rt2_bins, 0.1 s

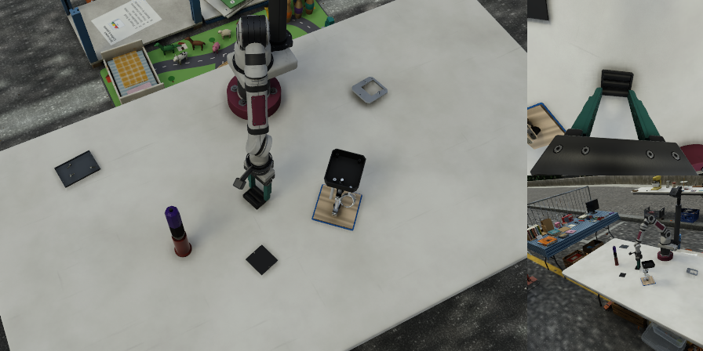R 320 -139 31, -1 0 -100, -94 -33 1, 48. Camera 1059 -482 1519, -45 22 -87, 45 90 -1

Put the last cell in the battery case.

0 127 128 127 128 127 128 135
